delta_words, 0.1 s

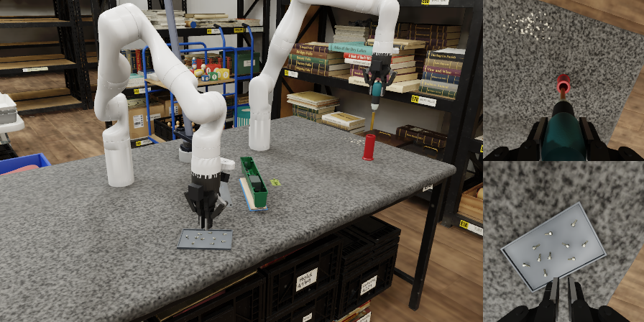R -92 545 936, -3 100 -1, 85 2 -53, 10. L 553 326 1609, 0 100 0, 80 0 -60, 37. Camera 628, 0 37 93, 100 -1 0

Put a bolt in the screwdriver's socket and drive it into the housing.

R right 2 down 1 away 2 tipnear 1 cw 18 tipleft 1 L up 1 tipaway 0 close 10
